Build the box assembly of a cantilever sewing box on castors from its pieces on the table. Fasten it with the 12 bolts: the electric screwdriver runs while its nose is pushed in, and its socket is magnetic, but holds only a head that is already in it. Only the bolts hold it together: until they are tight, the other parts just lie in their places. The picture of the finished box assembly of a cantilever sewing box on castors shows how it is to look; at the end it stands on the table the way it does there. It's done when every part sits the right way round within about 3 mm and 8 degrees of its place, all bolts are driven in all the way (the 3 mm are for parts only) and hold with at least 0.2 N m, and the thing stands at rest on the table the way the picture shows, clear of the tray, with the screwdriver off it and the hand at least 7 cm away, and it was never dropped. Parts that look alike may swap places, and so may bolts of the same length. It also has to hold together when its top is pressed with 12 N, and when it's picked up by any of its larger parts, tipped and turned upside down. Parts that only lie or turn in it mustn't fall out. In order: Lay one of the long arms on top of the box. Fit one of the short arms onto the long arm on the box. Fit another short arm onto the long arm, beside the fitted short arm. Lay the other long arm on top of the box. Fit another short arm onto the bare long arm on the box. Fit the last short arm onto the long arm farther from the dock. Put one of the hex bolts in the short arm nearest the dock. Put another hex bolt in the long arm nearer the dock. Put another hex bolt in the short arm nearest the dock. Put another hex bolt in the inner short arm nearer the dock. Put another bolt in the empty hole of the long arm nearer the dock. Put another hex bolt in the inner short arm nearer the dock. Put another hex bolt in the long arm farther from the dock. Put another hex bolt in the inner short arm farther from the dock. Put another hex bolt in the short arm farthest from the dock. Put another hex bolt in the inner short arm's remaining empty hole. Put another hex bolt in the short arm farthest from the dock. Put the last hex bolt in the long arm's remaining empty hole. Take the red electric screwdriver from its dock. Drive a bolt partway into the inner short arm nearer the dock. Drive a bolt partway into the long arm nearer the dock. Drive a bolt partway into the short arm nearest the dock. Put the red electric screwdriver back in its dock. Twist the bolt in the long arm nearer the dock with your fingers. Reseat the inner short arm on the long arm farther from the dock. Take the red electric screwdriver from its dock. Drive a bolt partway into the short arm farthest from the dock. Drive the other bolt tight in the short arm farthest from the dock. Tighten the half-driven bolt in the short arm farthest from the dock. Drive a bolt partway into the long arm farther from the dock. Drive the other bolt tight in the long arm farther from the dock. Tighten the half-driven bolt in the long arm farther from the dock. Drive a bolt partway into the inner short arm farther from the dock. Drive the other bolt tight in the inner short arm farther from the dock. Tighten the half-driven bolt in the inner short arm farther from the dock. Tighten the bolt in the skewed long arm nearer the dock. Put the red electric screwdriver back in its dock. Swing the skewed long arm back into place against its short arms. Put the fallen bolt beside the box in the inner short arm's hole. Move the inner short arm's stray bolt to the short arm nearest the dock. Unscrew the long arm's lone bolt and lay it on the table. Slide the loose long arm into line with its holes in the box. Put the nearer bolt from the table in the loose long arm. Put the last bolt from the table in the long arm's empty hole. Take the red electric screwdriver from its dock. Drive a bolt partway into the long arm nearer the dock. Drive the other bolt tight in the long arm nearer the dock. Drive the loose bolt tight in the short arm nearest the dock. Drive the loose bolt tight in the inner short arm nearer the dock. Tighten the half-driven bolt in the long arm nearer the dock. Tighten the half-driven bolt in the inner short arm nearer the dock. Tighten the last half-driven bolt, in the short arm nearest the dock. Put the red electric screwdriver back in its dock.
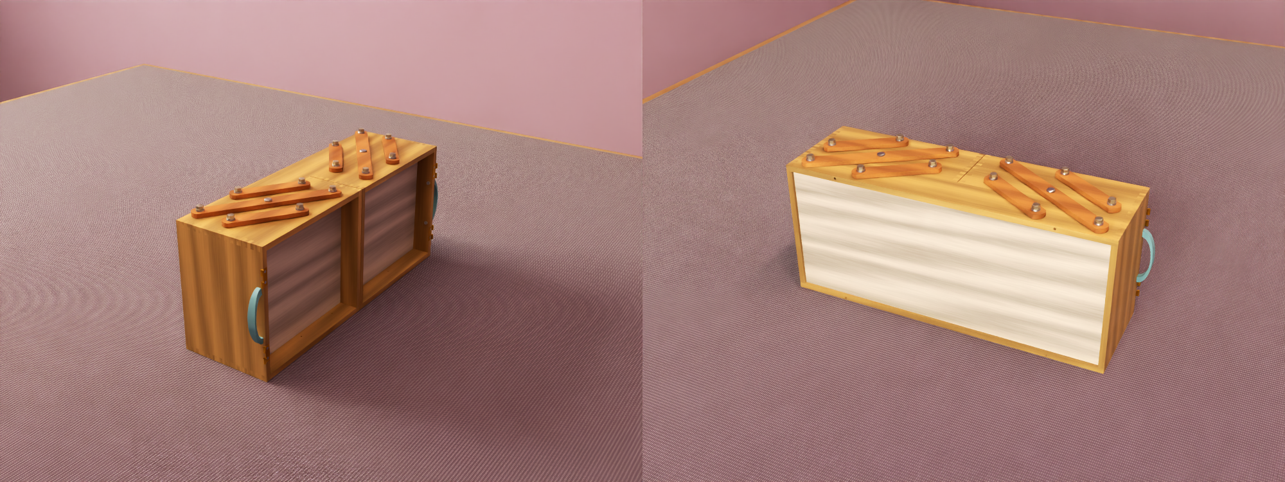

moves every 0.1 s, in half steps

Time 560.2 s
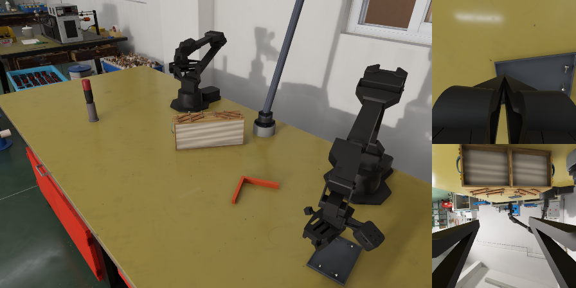C530 R476614574536536414592505540066 L567654377504600496581499559000

L506516468
L497506477493494501500
hold
L494490484
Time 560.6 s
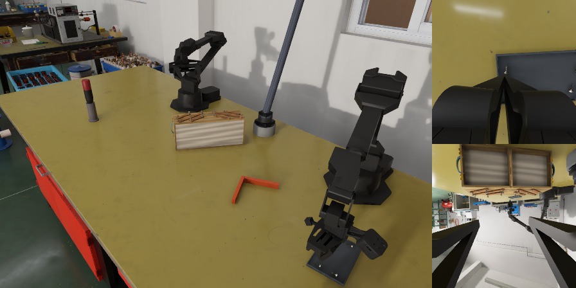C530 R476614574536536414592505540066 L568658375506600495578499563000

hold
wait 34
L496492494497500501500
L496498498
L495508502
